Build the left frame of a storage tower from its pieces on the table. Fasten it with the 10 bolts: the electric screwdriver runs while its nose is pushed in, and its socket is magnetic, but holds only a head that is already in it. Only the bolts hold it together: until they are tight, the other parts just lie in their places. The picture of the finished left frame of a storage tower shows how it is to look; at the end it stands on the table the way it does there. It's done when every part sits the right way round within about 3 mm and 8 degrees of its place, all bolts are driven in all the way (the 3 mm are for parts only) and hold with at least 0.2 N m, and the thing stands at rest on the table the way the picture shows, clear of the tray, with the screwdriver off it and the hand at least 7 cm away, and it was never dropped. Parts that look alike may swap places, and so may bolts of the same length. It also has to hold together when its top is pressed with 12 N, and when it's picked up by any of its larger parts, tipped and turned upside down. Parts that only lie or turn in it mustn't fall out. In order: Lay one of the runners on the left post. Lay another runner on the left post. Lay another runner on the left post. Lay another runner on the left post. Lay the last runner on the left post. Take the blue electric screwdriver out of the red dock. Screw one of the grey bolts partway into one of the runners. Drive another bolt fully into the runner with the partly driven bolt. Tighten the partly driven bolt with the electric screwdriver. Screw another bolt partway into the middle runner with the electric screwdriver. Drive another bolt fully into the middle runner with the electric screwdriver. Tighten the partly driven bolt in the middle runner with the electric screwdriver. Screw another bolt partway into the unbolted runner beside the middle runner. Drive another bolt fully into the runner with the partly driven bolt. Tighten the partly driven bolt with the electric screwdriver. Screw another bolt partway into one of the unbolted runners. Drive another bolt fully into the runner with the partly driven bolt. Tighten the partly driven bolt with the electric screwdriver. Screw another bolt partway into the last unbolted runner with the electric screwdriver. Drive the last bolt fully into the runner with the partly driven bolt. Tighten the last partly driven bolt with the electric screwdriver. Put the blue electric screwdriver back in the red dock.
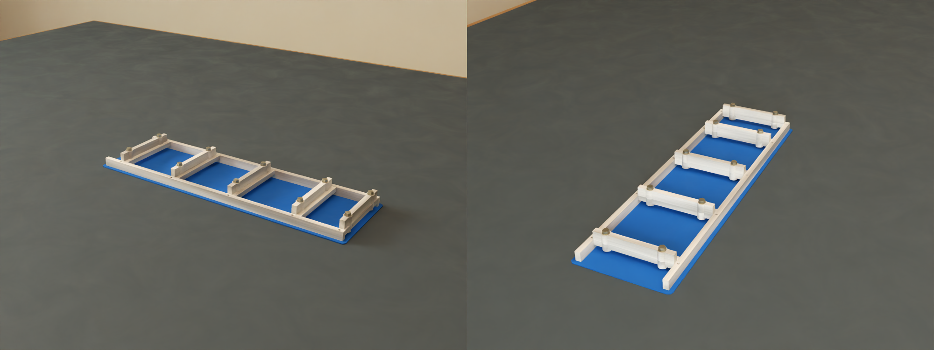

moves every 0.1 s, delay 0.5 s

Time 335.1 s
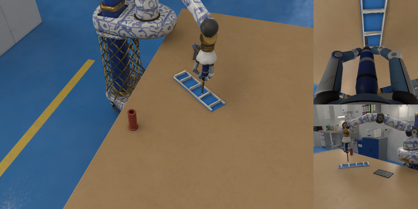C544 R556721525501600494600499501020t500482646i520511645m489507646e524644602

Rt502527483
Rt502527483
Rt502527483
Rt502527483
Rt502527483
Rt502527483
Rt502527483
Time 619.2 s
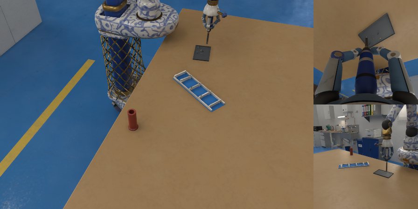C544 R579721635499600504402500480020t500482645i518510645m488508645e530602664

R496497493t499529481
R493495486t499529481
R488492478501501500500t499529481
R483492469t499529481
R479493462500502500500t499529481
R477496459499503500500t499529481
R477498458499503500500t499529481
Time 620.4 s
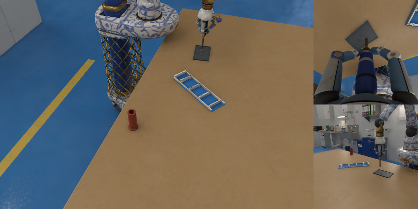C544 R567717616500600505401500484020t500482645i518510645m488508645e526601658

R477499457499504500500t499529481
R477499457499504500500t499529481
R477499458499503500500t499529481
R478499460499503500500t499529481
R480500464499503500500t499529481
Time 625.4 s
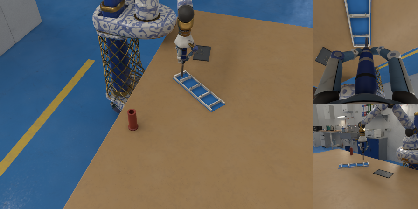C544 R535721561500600503400500498020t500482645i518510645m488508645e523614626

Rt499529481
Rt499529481
R500500500t499529481
R500502500t499529481
R500505500t499529481e500506500
R500506500t499529481
R500504500t499529481
R500500500t499529481
Rt499529481
Rt499529481
Rt499529481
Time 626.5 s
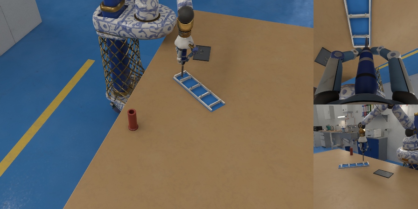C544 R535723561500600503400500498020t500482645i518510645m488508645e524615626

Rt499529481
Rt499529481
Rt499529481
Rt499529481
Rt499529481
Rt499529481
Rt499529481
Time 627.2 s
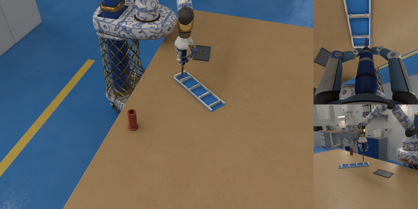C544 R535723561500600503400500498020t500482645i518510645m488508645e524616626

Rt499529481
Rt499529481
R500500500t499529481
R501501499t499529481
R502503498t499529481
R501503498t499529481
R500503499t499529481
R500501500t499529481
Rt499529482
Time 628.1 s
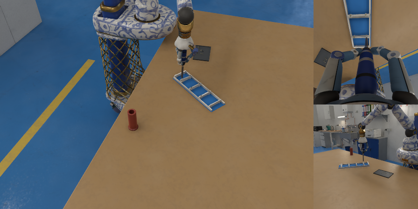C544 R535724561500600503400500498020t500482645i518510645m488508645e524616626

R501500500t499529482
R502500500t499529482
R502500501t499529481
Rt499529481
R499500502t499529481
R498500501t499529482
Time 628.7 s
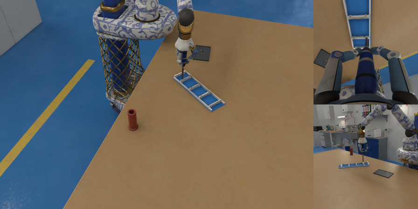C544 R535725560500600503400500498020t500482645i518511645m488508645e524617625

R498499501t499529482
R498500499t499529482
Rt499529481
R500500499t499529482
R501500498t499529482
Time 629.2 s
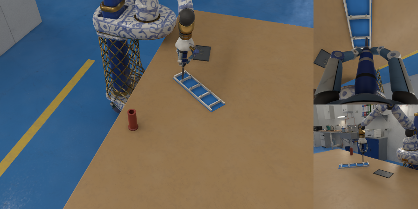C544 R536725561500600503400500498020t500482645i519510645m488508645e525617625

Rt499529482
R501500500t499529482
Rt499529482
Rt499529482
R500499501t499529482
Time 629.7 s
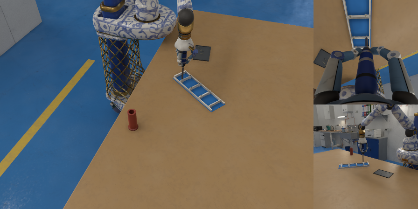C544 R535725560501600503400501498020t500482645i519510645m488508645e524616625

Rt499529482m531480472
Rt499529481
Rt499529481
Rt499529482
Rt499529482e508505504
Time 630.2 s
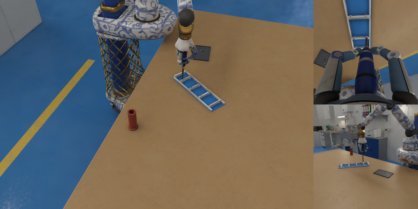C544 R535725560500600503400500498020t500482645i518510645m488508645e524617625

Rt499529481
Rt499529481
Rt499529482
R499500500t499529482
Rt499529482
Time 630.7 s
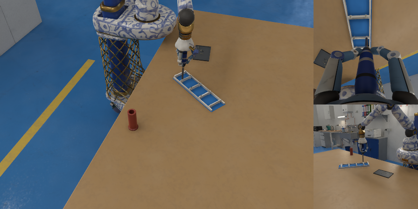C544 R535725560500600503400500498020t500482645i518510645m488508645e524617625

Rt499529482
Rt499529481
Rt499529482
Rt499529482
Rt499529482
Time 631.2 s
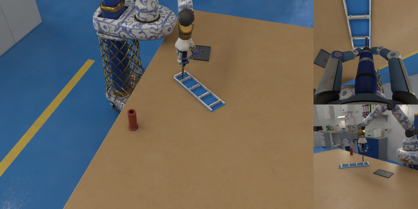C544 R535725560500600503400500498020t500482645i518510645m488508645e526618626

Rt499529482
Rt499529482
Rt499529482
Rt499529482
Rt499529482
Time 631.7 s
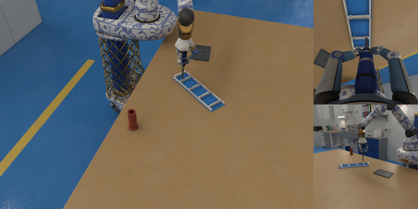C544 R535725560500600503400500498020t500482645i518510645m488508645e526618626

Rt499529482
Rt499529482
Rt499529482
Rt499529482
Rt499529482
Rt499529482
Rt499529482
Rt499529482
Rt499529482
Rt499529482
R500500500t499529482
R500504500t499529482
R500507500t499529482e500508500
Rt499529482
Rt499529482
Rt500528482i465480473m531481472
R500504500
hold
Rt500528483
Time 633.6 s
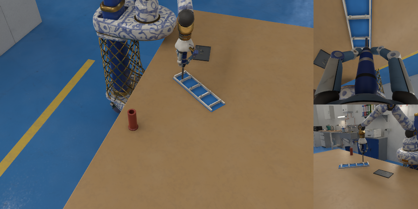C544 R535726560501600503400501498019t500482645i518510645m488508645e526619626

hold
hold
hold
hold
hold
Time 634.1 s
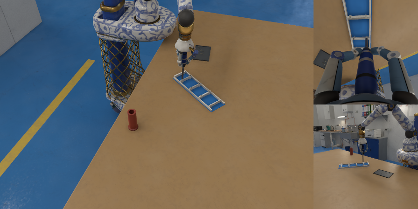C544 R535726560501600503400501498019t500482645i518511645m487508645e526619626

Rm532482472
hold
Ri466479473
hold
hold
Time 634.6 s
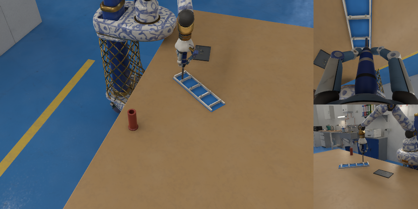C544 R535726560501600503400501498019t500482645i518511645m487508645e526619626

hold
hold
hold
hold
hold
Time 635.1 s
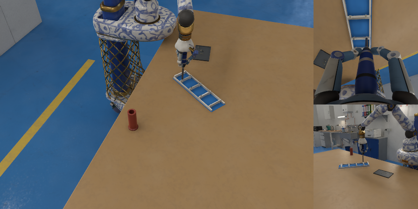C544 R535726560501600503400501498019t500482645i518511645m488508645e526620626

hold
hold
hold
Ri466478473
Rm532481472
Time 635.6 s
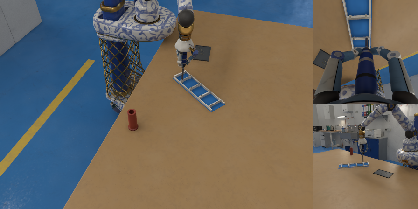C544 R535726560501600503400501498019t500482645i518511645m488508645e526620626

hold
hold
hold
hold
hold
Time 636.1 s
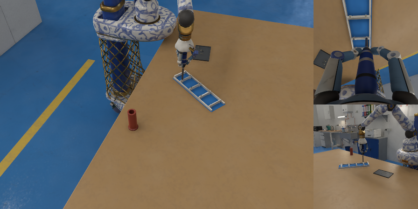C544 R535726560501600503400501498019t500482645i518511645m488508645e526620626

hold
hold
hold
hold
hold
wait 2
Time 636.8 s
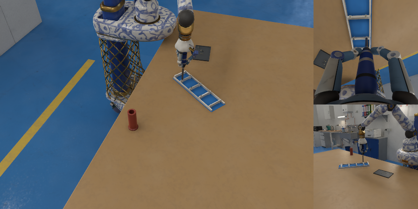C544 R535727560501600503400501498019t500482645i518511645m488508645e526620626

R500503500t500524486i470481478m528483477
Rt500511495i486491493m513492492
Rt500499500i500500501m500500501
Rt500499500i501500500m499500500
Rt500499500i501501500m499501500
Rt500499499i501501499m499501499
Rt500496500i503502500m496502500
Rt500493500i505503500m491505500
Rt500494501i504502501
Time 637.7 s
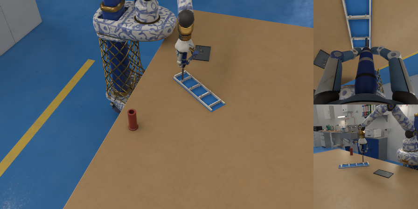C544 R535727560500600503400500498023t500480646i520511646m486508646e526620626

Rt500497501i501501501
Ri500500501m498501501
R500501501501500500500m499500501
R500501502t500501500i499499500
R500501501501500500500t500505500i495497500m504497500
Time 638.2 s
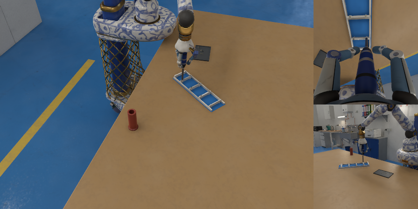C544 R535727560500600503400501498035t500474646i524514646m480512646e526620626

hold
Rt500505500i495497500m505497500
Rt500505500i499499500m505497500
Rt500505500m505497500
Rt500502500m505497500
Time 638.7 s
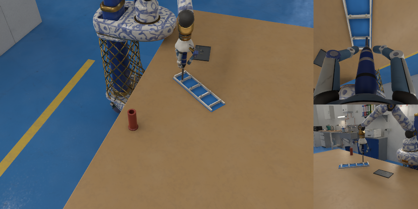C544 R535727561501600504400501498039t500473647i524514647m476514647e526620626

Rt500499500m505497500
Rm505497500
Rt500506498i493496497m505497497
R500501500t500518492i478487488m519489487
Rt500528484i466480476m531482474
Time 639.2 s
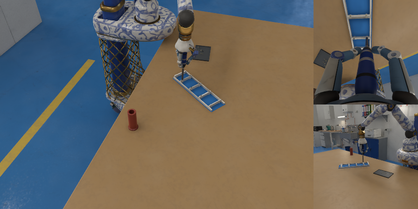C544 R535726561501600504400501498026t500480647i521513647m483509647e526620626

Rt500531480i462478470m535480468
Rt500530481i463478471m535481469
R500500500
hold
R500501500
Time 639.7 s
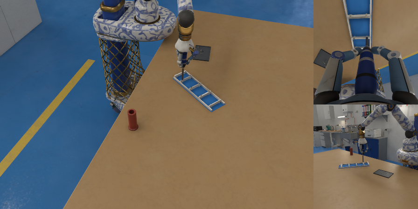C544 R535726561501600504400501498021t500481646i520512647m487507646e526620626

R500504500
R500506500
R500507500i464477471
R500507501m535481470
R500507501
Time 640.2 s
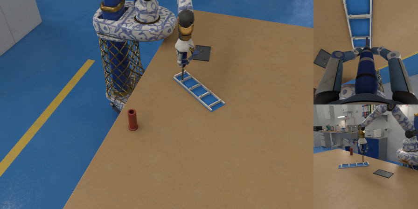C544 R535727561501600504400501498020t500482646i519512646m487507646e526620626

R500508500
R500508500
R500509500i464478471m534481470
hold
hold
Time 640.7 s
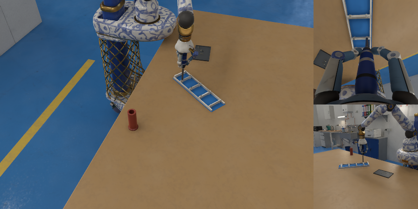C544 R535728561501600504400501498020t500482646i519512646m487507646e527620626

R500509501
R500510501
hold
hold
R501509499
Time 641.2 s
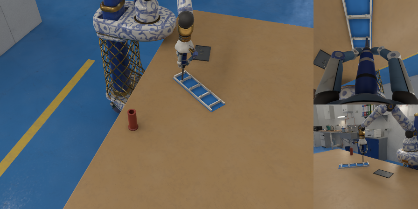C544 R535728560501600504400501498020t500482646i518512646m487507646e527620625

hold
hold
R500510500
hold
hold
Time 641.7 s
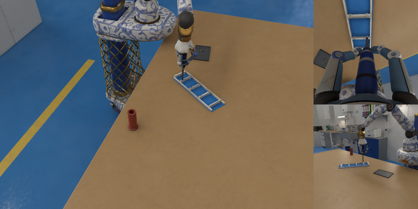C544 R535728561501600504400501498020t500482646i521511646m489508645e527621625

hold
hold
hold
hold
hold
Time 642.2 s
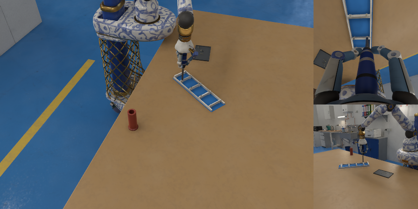C544 R535728561501600504400501498020t500482646i520511646m488508645e527621625

hold
hold
hold
hold
hold
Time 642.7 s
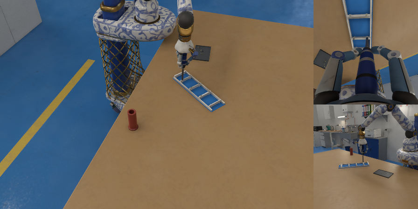C544 R535728561501600504400501498020t500482646i520511646m488508645e527621625

hold
hold
Re508506500
hold
hold
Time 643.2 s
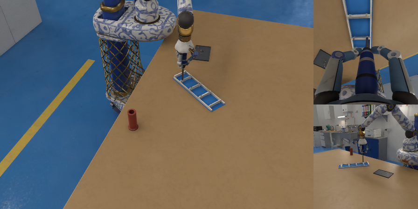C544 R535728561501600504400501498020t500482646i520511646m488508645e527621625

hold
hold
hold
hold
R501507499
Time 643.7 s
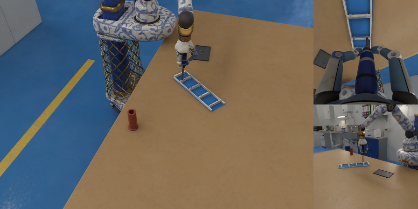C544 R535728561501600504400501498020t500482646i520511646m488508645e528621626

R501503499
R500500500
R500498500
R500499500
hold
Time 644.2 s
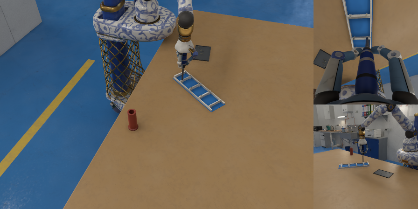C544 R535728561501600504400501498020t500482646i520511646m488508645e528621626

R500501500
hold
hold
hold
hold
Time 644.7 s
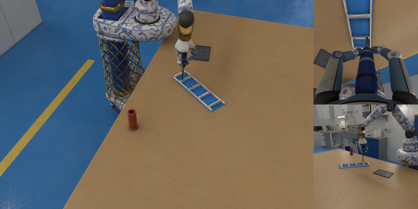C544 R535727561501600504400501498020t500482646i520511646m488508646e528621626

hold
R504502502498500503500
R508502505495500508500
R514503509491500513500
R517504512489500515500
